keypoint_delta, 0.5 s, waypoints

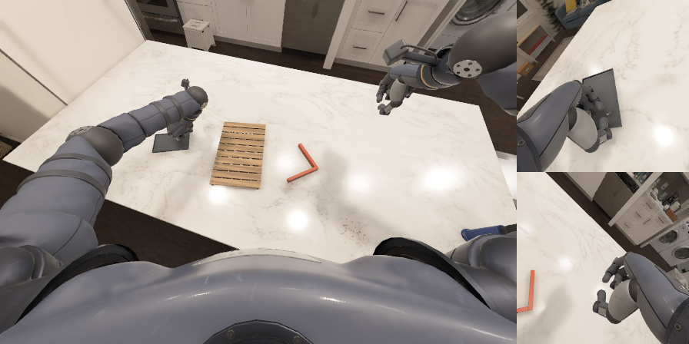R 318 323 365, 0 100 0, 19 0 98, 6, tips 18 32 106, 18 62 108, 6 44 74, -10 41 66, -21 39 60. L -321 581 487, -8 98 16, 92 1 39, 4, tips 17 -33 107, 18 -61 108, 7 -43 74, -10 -40 66, -21 -39 60. Base. Camera 598, 0 89 47, 100 0 0

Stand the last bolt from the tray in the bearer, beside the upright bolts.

R500500500498500495500500504i500500500m500500500r500499500l500500500 L478518506525501491512501513t500500500i500500500m500500500r500500500l500500500 B500500500
